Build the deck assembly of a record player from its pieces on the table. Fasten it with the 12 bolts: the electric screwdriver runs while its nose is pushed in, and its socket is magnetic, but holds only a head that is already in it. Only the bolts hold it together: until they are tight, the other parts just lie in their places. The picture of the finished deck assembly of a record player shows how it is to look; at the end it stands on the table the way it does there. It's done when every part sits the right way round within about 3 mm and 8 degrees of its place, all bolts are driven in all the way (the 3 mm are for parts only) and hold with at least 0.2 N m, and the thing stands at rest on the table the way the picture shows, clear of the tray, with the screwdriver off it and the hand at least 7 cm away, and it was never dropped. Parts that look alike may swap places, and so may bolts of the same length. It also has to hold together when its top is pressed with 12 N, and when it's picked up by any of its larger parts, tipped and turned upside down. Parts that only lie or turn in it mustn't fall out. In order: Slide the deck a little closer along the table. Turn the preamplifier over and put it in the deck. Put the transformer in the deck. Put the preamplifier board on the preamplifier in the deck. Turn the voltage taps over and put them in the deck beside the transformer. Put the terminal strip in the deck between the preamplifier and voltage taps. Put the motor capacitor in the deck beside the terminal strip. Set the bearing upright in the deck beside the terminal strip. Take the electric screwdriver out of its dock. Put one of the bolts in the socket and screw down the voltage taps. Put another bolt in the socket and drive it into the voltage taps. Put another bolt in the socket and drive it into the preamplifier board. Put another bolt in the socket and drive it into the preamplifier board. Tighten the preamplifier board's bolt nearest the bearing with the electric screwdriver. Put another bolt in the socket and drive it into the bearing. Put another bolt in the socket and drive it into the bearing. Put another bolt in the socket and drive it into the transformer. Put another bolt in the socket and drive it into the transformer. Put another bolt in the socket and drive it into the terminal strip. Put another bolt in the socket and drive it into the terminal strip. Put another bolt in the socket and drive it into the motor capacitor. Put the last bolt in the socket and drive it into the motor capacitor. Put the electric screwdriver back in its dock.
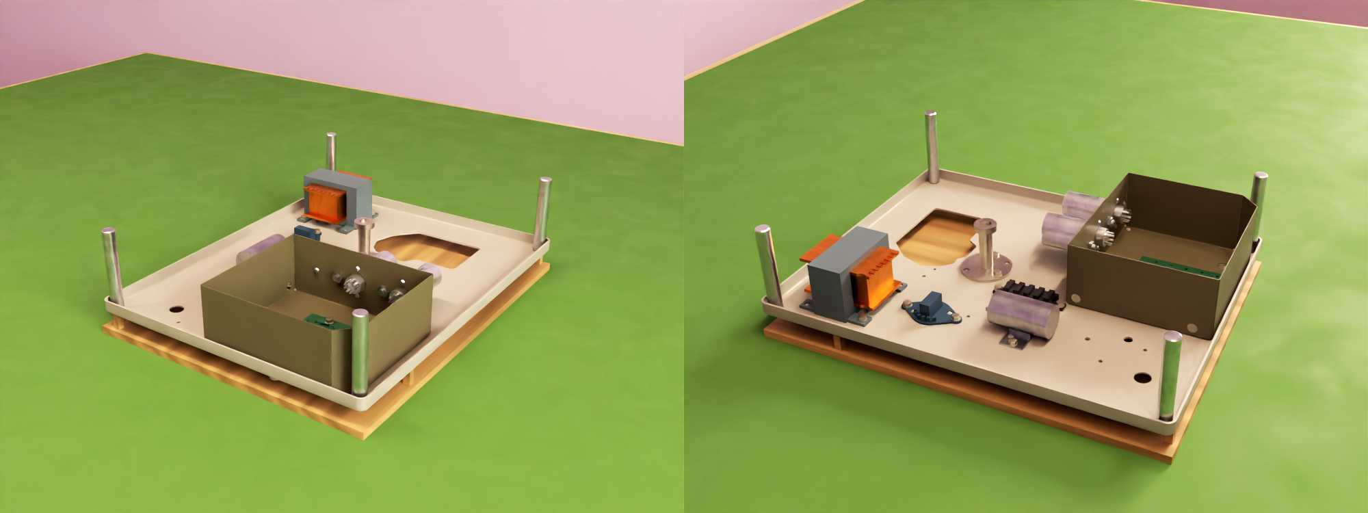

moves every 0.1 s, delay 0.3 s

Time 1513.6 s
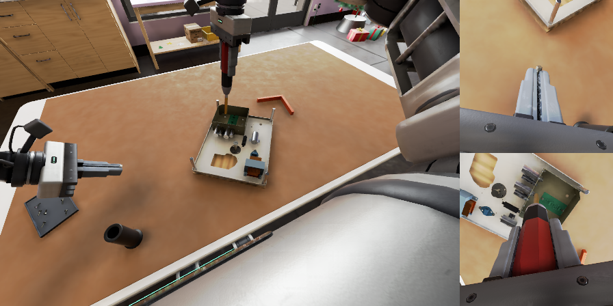C554 R499556361492600495451500587032e566509328 L433589301564568536549500413002e378544213 E475554

R461499455491500515500
R462499456491500515500
R464498456491500515500
R464498456492500513500
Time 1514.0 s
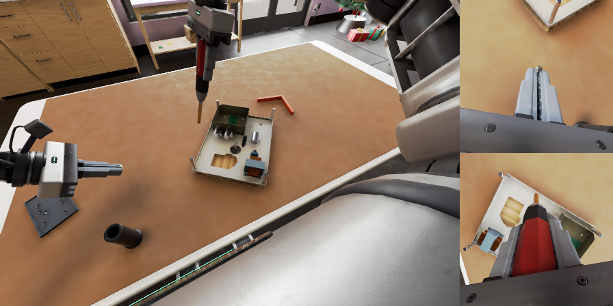C554 R483552342473595485450500587032e566510328 L433589301564568536549500413002e378543213 E475554

R464499458494500511500e488504503
R468501465495500508500
R475505474497500506500
R482511484498500504500
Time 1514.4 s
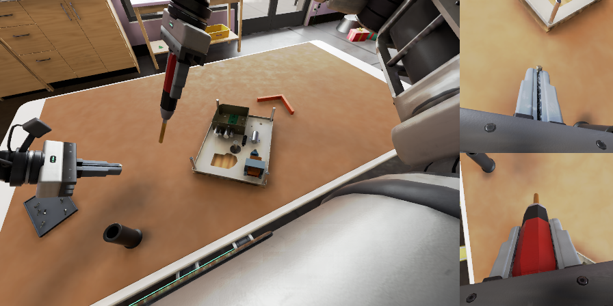C554 R468552324456586474450500587032e562513329 L433588301564568536549500413002e378543213 E475554

R487512491
R493507496
hold
hold
